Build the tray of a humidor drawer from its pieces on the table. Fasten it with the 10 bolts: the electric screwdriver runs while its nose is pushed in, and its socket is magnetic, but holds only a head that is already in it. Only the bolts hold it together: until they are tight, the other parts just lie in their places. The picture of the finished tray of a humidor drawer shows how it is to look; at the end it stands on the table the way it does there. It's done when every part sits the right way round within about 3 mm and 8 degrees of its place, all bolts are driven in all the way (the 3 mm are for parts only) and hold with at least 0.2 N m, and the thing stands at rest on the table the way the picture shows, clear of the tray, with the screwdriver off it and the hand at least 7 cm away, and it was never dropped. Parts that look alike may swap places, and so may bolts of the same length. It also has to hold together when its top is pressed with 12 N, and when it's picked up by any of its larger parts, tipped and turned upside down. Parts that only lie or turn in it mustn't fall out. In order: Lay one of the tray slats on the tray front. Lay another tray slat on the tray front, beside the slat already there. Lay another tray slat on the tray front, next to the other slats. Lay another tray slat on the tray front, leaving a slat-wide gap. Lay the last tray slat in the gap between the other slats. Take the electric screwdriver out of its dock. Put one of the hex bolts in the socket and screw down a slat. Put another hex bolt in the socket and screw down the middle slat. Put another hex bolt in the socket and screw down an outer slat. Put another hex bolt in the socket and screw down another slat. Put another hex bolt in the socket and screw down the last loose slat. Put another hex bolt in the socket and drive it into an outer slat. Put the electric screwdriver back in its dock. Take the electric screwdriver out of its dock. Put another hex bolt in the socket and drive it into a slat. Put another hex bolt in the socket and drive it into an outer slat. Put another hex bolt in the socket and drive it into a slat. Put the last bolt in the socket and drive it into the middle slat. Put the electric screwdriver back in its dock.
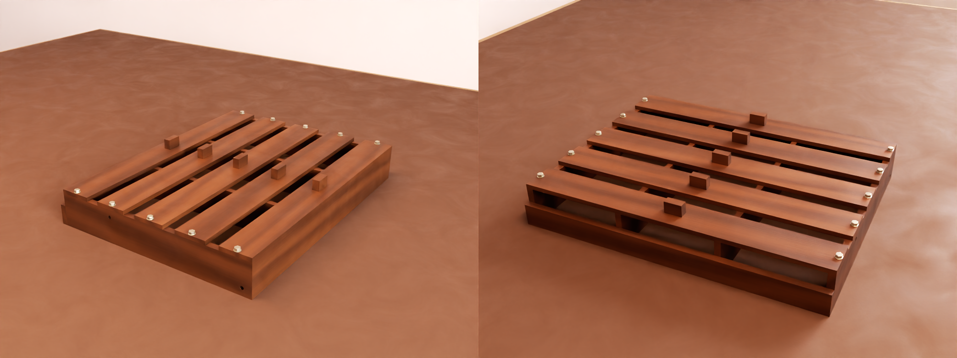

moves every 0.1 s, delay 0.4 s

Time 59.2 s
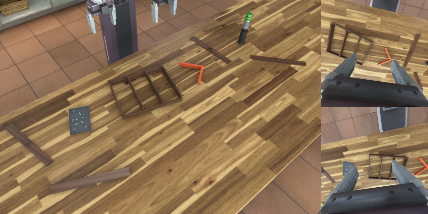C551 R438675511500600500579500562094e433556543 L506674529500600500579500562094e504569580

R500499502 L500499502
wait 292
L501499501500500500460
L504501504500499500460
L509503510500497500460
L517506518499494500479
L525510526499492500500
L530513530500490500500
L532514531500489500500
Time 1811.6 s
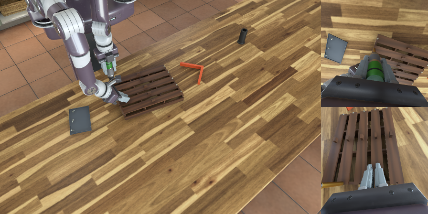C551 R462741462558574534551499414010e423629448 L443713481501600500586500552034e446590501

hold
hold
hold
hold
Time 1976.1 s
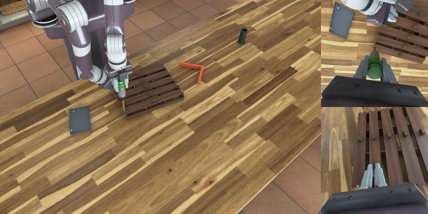C551 R454741484557574534552500414008e424629460 L460704445498600503586501551033e460599494

L501500500
L501501499
L500502499
L500503500
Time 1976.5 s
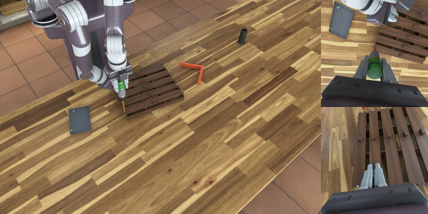C551 R454741484557574534552500414008e424629460 L459705445498600503586500551033e459599494

L501503500
R500499501 L500498501500500500500
L500498502
hold
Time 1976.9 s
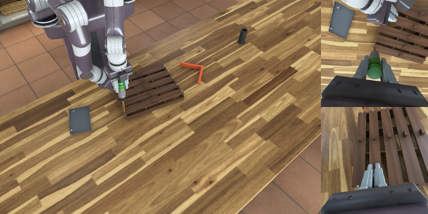C551 R454741484557574534552500414008e424629460 L460705445498600504586500551033e460600493

hold
R500500501
hold
hold
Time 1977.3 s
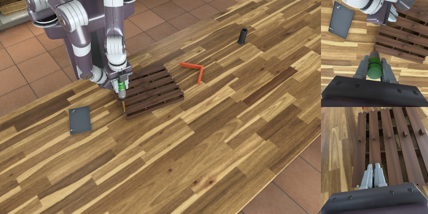C551 R454741484557574535552500414008e424629460 L460705445498600504586500551033e460600493

hold
hold
hold
hold
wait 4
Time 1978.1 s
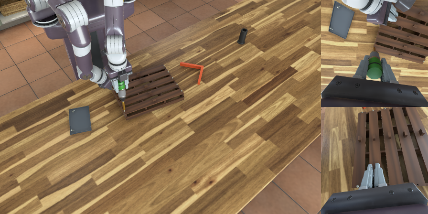C551 R454741484557574535552500414008e424629460 L460705445498600503586500551033e460600493

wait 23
L500499502499500500500
L501497502
L501494501
L501490500
L501488499
L501488499
L500491499
L500494500
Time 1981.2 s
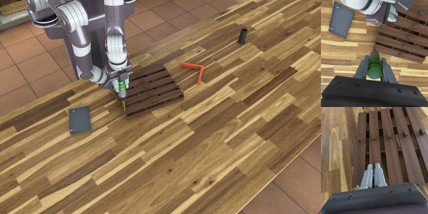C551 R454741484557574535552500414008e424629460 L460704445498600503586500551033e460599494

hold
hold
hold
hold
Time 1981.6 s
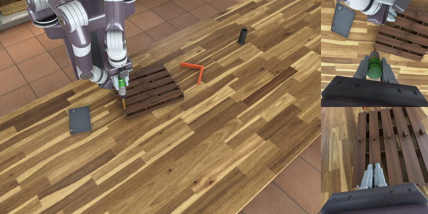C551 R454741484557574535552500414008e424629460 L460700445498600503586500551033e460597495

hold
hold
hold
hold
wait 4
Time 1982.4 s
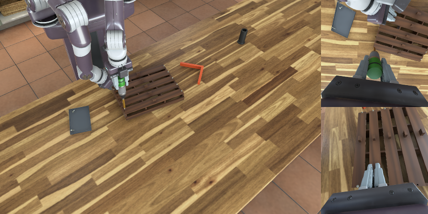C551 R454741484557574535552500414008e424629460 L460700444498600503586500551033e460597495

hold
hold
hold
hold
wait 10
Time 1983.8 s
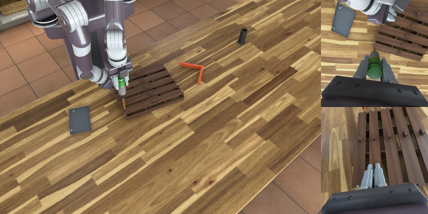C551 R454741484557574535552500414008e424629460 L460700444498600503586500551033e460597495

hold
hold
hold
hold
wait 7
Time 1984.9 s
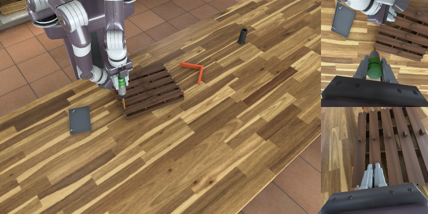C551 R454741484557574535552500414008e424629460 L460700444498600503586500551033e460597495

hold
hold
hold
hold
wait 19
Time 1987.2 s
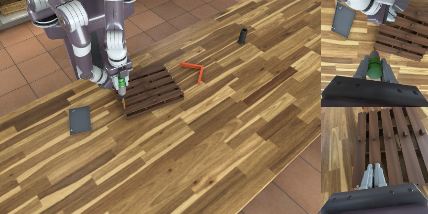C551 R454741484557574535552500414008e424629460 L460700444498600503586500551033e460597495

hold
hold
hold
hold
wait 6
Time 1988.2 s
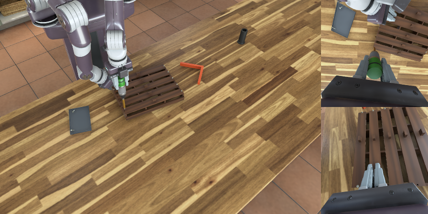C551 R454741484557574535552500414008e424629460 L460700444498600503586500551033e460597495

hold
hold
hold
hold
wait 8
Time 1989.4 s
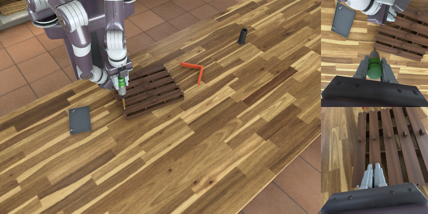C551 R454741484557574535552500414008e424629460 L460700444498600503586500551033e460597495

hold
hold
hold
hold
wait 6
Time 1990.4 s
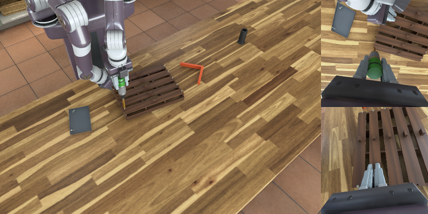C551 R454741484557574535552500414008e424629460 L460700444498600503586500551033e460597495

hold
hold
hold
hold
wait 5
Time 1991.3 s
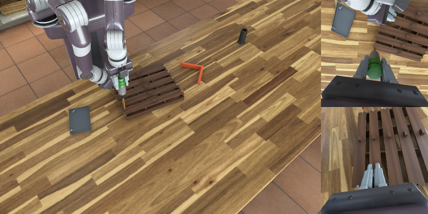C551 R454741484557574535552500414008e424629460 L460700444498600503586500551033e460597495

L500499501
R500501501 L500500502
R500502501 L499503503
L498505504
L498506504
L499505502
L499504501
